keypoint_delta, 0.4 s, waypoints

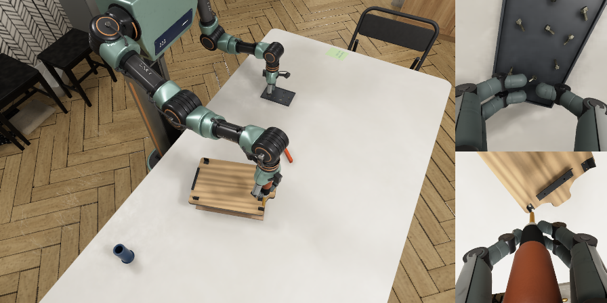R 73 854 423, -1 100 -3, 72 3 70, 18, tips 0 -18 145, 12 16 146, -12 18 146. L 154 1076 1067, 0 100 1, -23 1 -97, 11, tips 0 14 130, 12 -13 131, -12 -13 131. Base. Camera 1088, -4 83 56, 100 5 0

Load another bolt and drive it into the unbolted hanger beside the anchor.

R500499500510500511489499490t500533482i500475488m500474488 L498511500500500496502500505t500500500i500500500m500500500 B500500500
